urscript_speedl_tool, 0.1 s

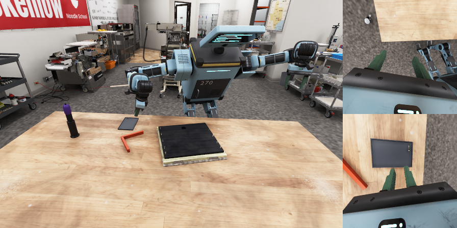R -215 512 975, -34 91 23, -14 -29 95, 24. L 743 338 1013, 0 100 0, -94 0 33, 71. Base. Camera 594, 0 47 88, 100 -1 0

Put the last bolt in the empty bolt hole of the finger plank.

speedl(in_tool([0.080, 0.097, 0.112, 0.10, 0.81, 0.59]), a=5) # right
rq_move(199) # right
speedl(in_tool([0.000, 0.000, 0.000, 0.00, 0.00, 0.00]), a=5) # left
rq_move(90) # left
set_base([0.000, 0.000, 0.00])
